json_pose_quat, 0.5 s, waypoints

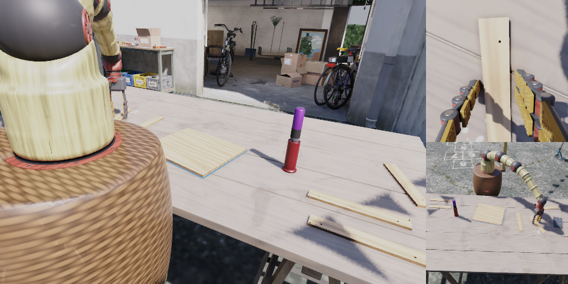R 646 541 24, 0 0 -100, -46 89 0, 52. Base. Camera -222 -411 437, 82 41 -41, 46 -89 4
{"arm": {"position": [0.646, 0.541, 0.024], "rotation": [0.001, 0.238, -0.971, 0.001], "gripper": 0.052}, "base": [0.000, 0.000, 0.000]}

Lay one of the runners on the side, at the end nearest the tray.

{"arm": {"position": [0.645, 0.540, 0.018], "rotation": [0.000, 0.238, -0.971, 0.001]}}
